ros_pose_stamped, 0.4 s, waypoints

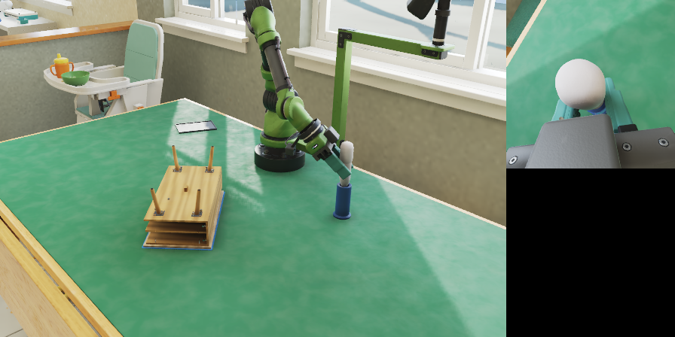R 116 368 138, -38 60 -71, 85 53 0, 33. Camera 1105 1139 717, -59 -68 -42, -76 66 0
pose: {position: {x: 0.1160, y: 0.3684, z: 0.1379}, orientation: {x: -0.446, y: -0.809, z: -0.184, w: 0.336}}
gripper: {position: 0.0332}

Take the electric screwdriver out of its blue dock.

pose: {position: {x: 0.1154, y: 0.3681, z: 0.1759}, orientation: {x: -0.445, y: -0.812, z: -0.182, w: 0.331}}
gripper: {position: 0.0000}
